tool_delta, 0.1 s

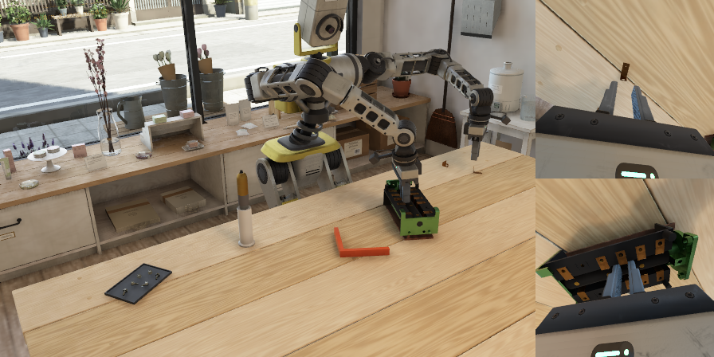R 371 682 1394, 9 99 12, -4 -12 99, 13. L 698 693 1726, 0 100 0, -48 0 -88, 26. Base. Camera 760, -2 40 92, 100 5 0

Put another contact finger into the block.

R501499501500500500515 L500500500 B500500500
